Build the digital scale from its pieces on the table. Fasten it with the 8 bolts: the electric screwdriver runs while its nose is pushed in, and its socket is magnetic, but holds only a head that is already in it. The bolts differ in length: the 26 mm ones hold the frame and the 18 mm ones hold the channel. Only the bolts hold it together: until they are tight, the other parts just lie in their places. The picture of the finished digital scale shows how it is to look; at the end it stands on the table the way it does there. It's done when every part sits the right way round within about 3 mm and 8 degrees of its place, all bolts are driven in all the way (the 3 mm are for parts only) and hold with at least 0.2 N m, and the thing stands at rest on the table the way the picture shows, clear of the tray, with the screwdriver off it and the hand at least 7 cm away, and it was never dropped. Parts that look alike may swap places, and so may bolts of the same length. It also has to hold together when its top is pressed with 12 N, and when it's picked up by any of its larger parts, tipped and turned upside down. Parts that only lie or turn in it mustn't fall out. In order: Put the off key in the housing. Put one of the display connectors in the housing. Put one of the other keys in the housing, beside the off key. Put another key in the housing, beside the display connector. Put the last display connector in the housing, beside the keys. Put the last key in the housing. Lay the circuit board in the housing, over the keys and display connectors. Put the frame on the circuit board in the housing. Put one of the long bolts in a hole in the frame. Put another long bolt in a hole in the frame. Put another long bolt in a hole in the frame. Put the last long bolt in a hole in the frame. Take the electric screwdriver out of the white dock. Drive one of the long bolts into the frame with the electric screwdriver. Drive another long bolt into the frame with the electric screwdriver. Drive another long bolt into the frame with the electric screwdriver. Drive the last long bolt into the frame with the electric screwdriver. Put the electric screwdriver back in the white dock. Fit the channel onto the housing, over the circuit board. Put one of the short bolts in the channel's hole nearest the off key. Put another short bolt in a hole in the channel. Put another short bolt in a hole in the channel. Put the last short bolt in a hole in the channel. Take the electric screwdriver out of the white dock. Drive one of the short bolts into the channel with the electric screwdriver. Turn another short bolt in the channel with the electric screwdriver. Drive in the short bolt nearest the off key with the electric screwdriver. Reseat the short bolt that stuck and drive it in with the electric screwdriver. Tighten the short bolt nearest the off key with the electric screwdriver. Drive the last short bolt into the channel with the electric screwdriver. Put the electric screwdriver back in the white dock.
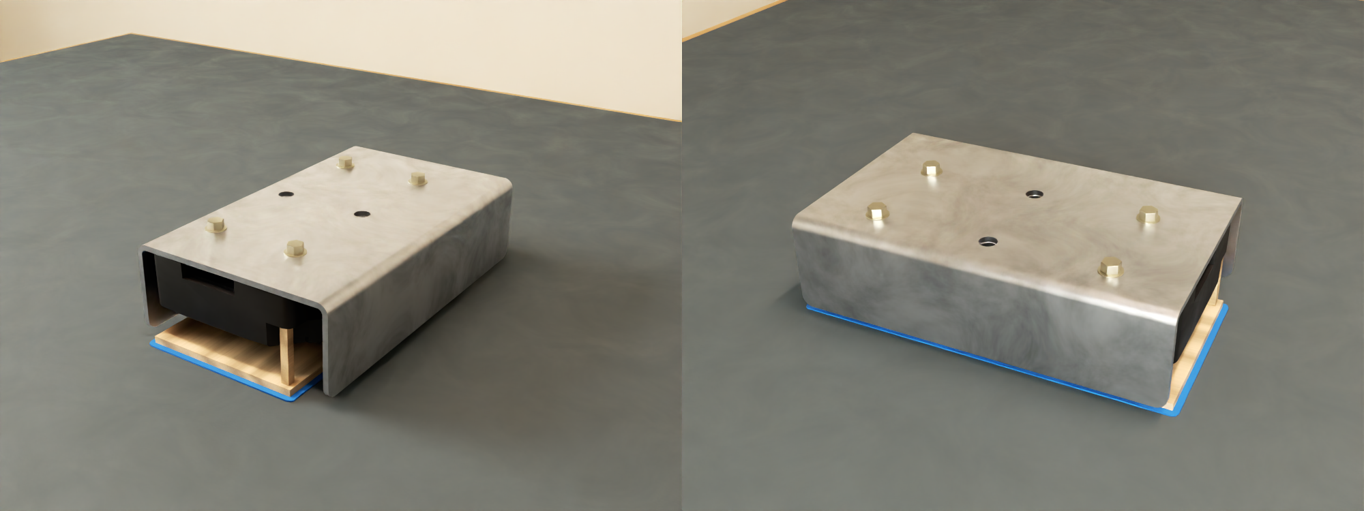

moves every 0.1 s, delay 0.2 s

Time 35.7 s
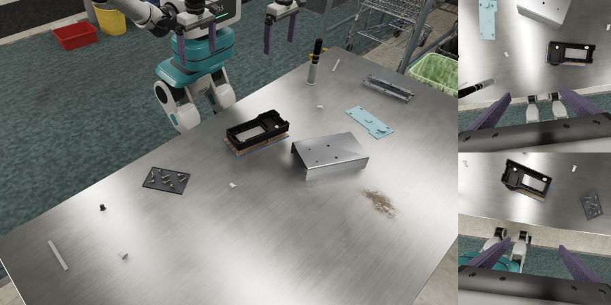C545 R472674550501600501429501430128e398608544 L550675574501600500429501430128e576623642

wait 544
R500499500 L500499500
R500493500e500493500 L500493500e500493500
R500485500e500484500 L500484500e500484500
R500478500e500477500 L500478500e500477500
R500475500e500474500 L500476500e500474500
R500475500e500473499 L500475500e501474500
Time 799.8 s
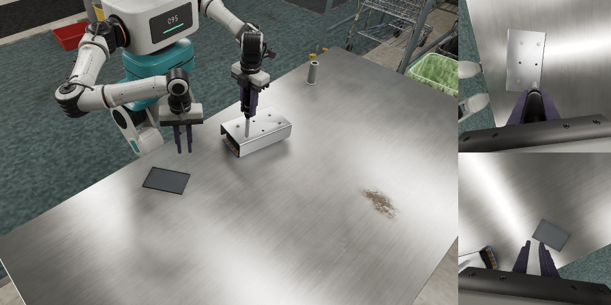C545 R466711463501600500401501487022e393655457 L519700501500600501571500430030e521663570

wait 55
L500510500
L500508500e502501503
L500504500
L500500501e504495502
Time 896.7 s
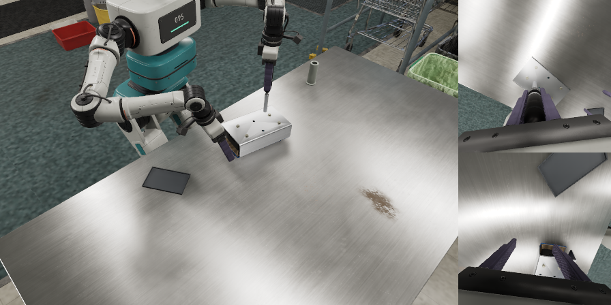C545 R496719473539589523448501585097e395661453 L536690525501600501467501406030e539638598

R492512513514500476507 L487499481499543500500
R498511519514500477500 L487500482500542499500
R502511522514500478500 L488500483500541499500e489496483
R504511524513500478500 L488499482500540500500
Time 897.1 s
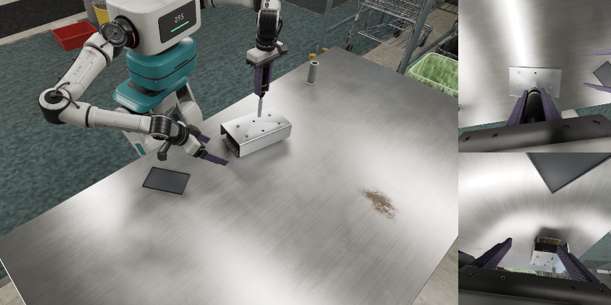C545 R492725480566563540448501585120e376661458 L530689517501600500416501445030e535638590

R504511525513500479500 L487498482500540500500
R505510524511501481500e499535512 L486497482499541500500
R507510522509501483500 L487498481499542499500
R510508518507500487500 L488498483500539499500
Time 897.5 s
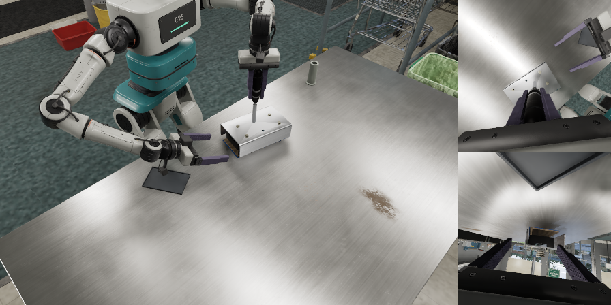C545 R494730490581532548449500586120e373673462 L524689509501600500400501504030e529637582

R511507514504500492500 L489499486500533500500
R510505510502500497500 L492499490499525500500e491496492
R507503507e506507502 L495499493499517500500
R504501504500500500500 L497498496500509500500
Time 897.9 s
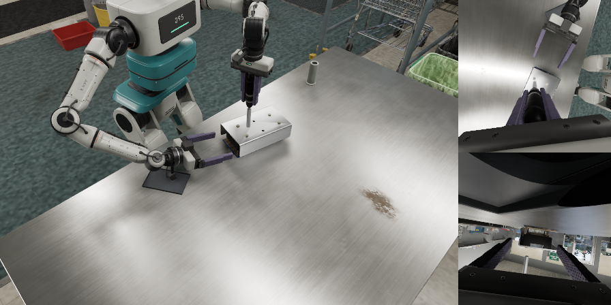C545 R498733496585517550449501586120e375686467 L520689502501600499415501553030e523636576

L499499499500503500500
hold
hold
hold
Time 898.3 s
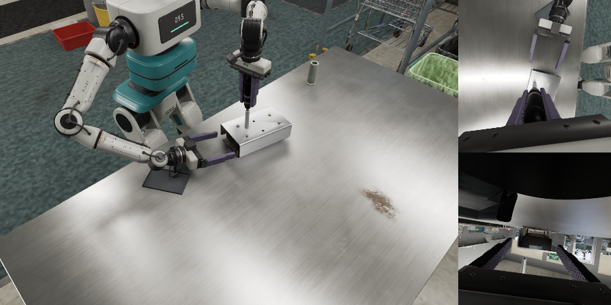C545 R499733497585517550449501586120e376686467 L519689501501600499420501559030e523635575

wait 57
R503500502
R507500505
R511500508
R514500509
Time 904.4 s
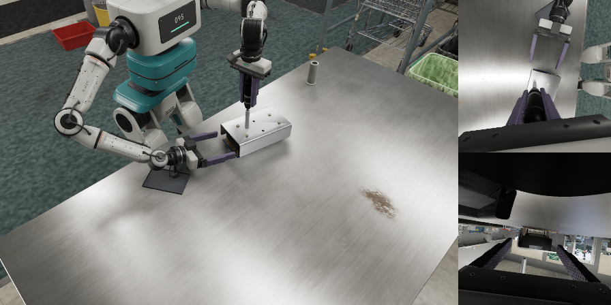C545 R500733498585517550449501586120e377687467 L519689501501600499419501559030e523635575

R513499508
R510500506
R509500505
R509500505
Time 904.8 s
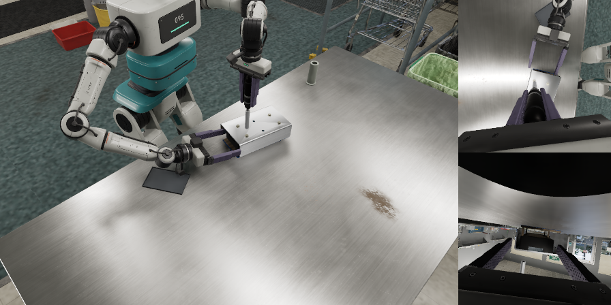C545 R506733501585517550449501586120e381689468 L519689501501600499419501559030e523635575

R507500504
R504499503
R502500502
R501500501
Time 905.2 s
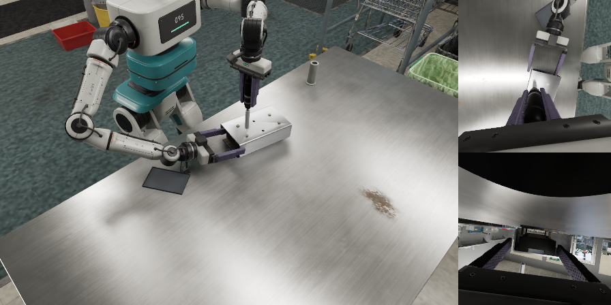C545 R509733503585517550449501586120e384691468 L519689501501600499419501559030e523635575

hold
hold
Re496509509
hold
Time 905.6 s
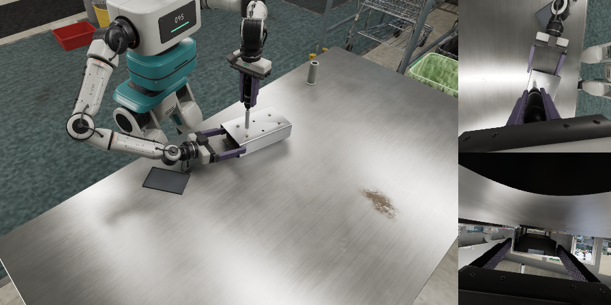C545 R510733504585517550449501586120e384691468 L519689501501600499419501559030e523635575

L500499500
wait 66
R500500500500500500486
hold
hold
hold
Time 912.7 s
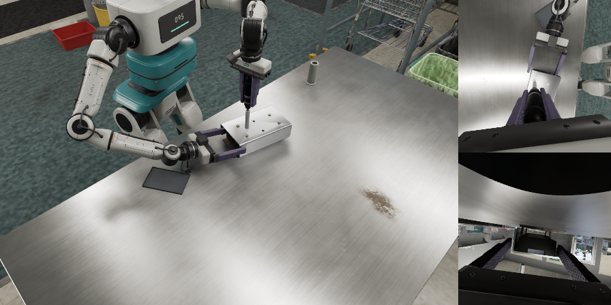C545 R510733504585517550449501586120e383693470 L519689501501600499419501559030e523635575

hold
hold
hold
hold
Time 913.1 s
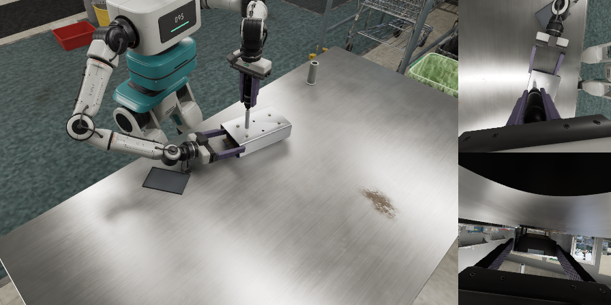C545 R510733504585517550449501586108e383693470 L519689501501600499419501559030e523635575

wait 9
R500500500500500500497
R500500500500500500507
hold
hold
hold
hold
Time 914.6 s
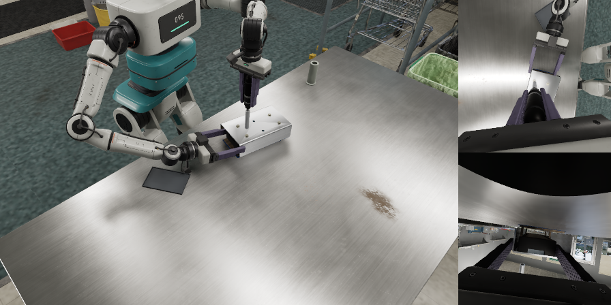C545 R510733504585517550449501586108e383693470 L519689501501600499419501559030e523635575

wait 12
R500500500500500500505
hold
hold
hold
hold
hold
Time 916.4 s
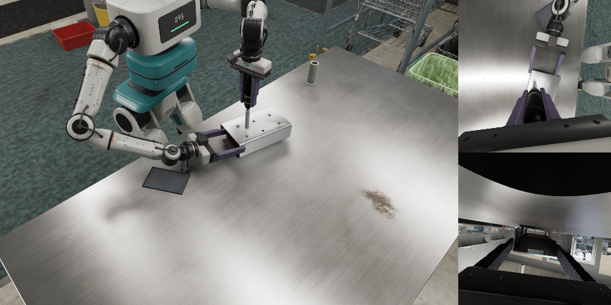C545 R510733504585517550449501586108e383693470 L519689501501600499419501559030e523635575

hold
hold
hold
hold
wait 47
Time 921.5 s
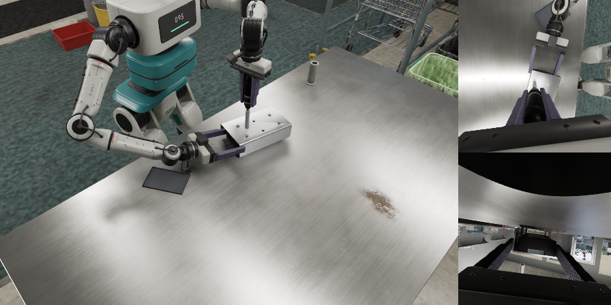C545 R510733504585517550449501586108e383693470 L519689501501600499419501559030e523635575

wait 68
R500500500500500500490
hold
hold
hold
hold
hold
hold
hold
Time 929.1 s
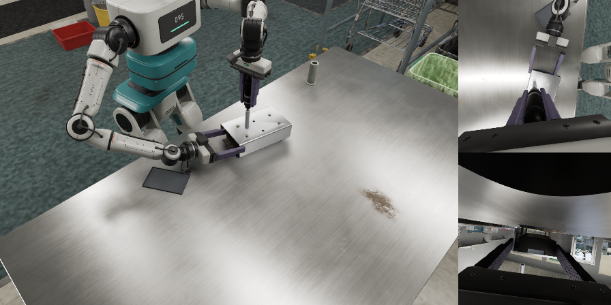C545 R510733504585517550449501586108e383693470 L519689501501600499419501559030e523635575

hold
hold
hold
hold
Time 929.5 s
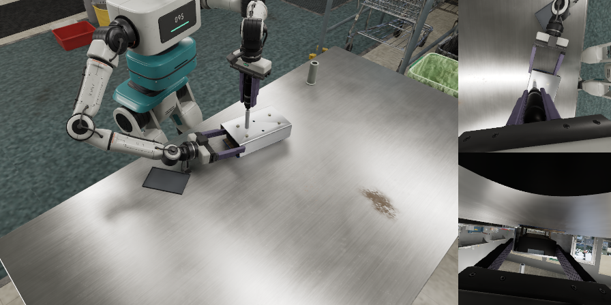C545 R510733504585517550449501586108e383693470 L519689501501600499419501559030e523635575

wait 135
L499499502
L497500506
L494500512
L490500518
